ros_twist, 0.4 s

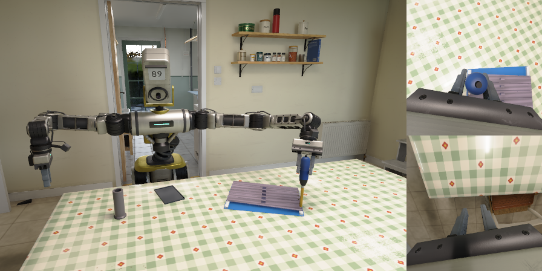R 309 -468 142, 0 0 -100, 98 18 0, 30. L 560 499 177, 39 -33 -86, -65 -76 0, 33. Base. Camera 1322 -116 554, -93 25 -25, 26 96 0

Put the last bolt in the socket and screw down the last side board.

right_twist: {linear: {x: 0.000, y: 0.000, z: 0.000}, angular: {x: 0.00, y: 0.00, z: 0.00}}
right_gripper: {position: 0.030}
left_twist: {linear: {x: -0.001, y: 0.000, z: -0.005}, angular: {x: 0.00, y: 0.00, z: 0.00}}
left_gripper: {position: 0.000}
cmd_vel: {linear: {x: 0.000, y: 0.000}, angular: {z: 0.000}}
